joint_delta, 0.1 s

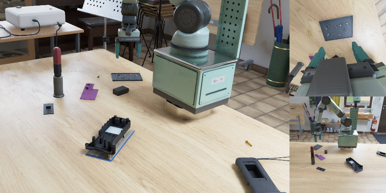R joints 68 39 -23 128 44 21 -10, 21 -397 886, 0 0 -100, -89 46 0, 90. Camera 1019 914 1405, -59 -70 -40, -78 63 6

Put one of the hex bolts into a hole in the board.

R534523526492522479481500
